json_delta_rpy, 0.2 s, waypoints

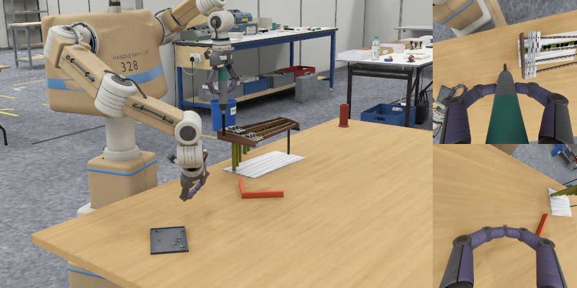R 377 -172 60, -28 64 -72, 37 76 53, 0, tips 0 -7 130, 0 7 130. L 353 94 302, 0 0 -100, 42 91 0, 24, tips 0 22 130, 0 -19 130. Base. Camera 1088 -1554 640, -40 87 -27, 91 41 -3

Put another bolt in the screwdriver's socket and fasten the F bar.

{"right": {"position": {"x": -1.8, "y": 24.7, "z": 4.9}, "rotation": {"roll": 4.5, "pitch": 3.5, "yaw": -4.9}, "thumb": {"thumb_x": 0.0, "thumb_y": 4.8, "thumb_z": -3.0}, "index": {"index_x": 0.0, "index_y": -9.9, "index_z": -6.2}}, "left": {"position": {"x": 0.2, "y": 0.3, "z": 0.8}, "rotation": {"roll": 0.1, "pitch": 0.0, "yaw": 0.0}, "grip": 0.07, "thumb": {"thumb_x": 0.0, "thumb_y": -13.2, "thumb_z": -6.7}, "index": {"index_x": 0.0, "index_y": 20.6, "index_z": -12.2}}, "base": {"forward": 0.0, "left": -0.1, "turn_left": 0.0}}
